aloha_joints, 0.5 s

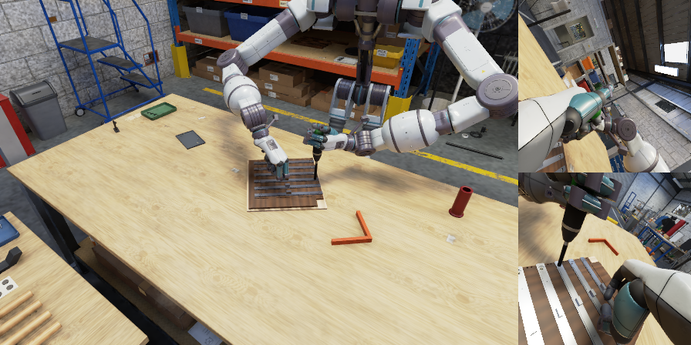R joints 61 44 -62 97 70 -51 -20, 676 -120 60, 0 1 -100, 49 87 1, 1, tips 24 43 133, 27 74 135, 8 54 93. L joints 79 43 -113 111 -88 -50 -121, 558 -66 224, 1 -98 21, -100 -2 -5, 0, tips 85 -117 98, 32 -64 105, 7 -57 96. Torso joints 520. Base. Camera 1591 313 844, -70 -39 -60, -47 88 -3
[1.382, 0.749, -1.979, 1.932, -1.530, -0.873, -2.116, 0.00, 0.085, -0.117, 0.098, 0.032, -0.064, 0.105, 0.007, -0.057, 0.096, 1.073, 0.775, -1.084, 1.694, 1.230, -0.898, -0.350, 0.00, 0.024, 0.043, 0.133, 0.027, 0.074, 0.135, 0.008, 0.054, 0.093, 0.520, 0.000, 0.000, 0.000]

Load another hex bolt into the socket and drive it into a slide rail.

[1.376, 0.745, -1.978, 1.924, -1.535, -0.878, -2.107, 0.00, 0.083, -0.118, 0.099, 0.032, -0.063, 0.102, 0.007, -0.057, 0.092, 1.073, 0.775, -1.084, 1.693, 1.230, -0.898, -0.351, 0.00, 0.024, 0.043, 0.133, 0.027, 0.073, 0.135, 0.008, 0.054, 0.093, 0.520, 0.000, 0.000, 0.000]
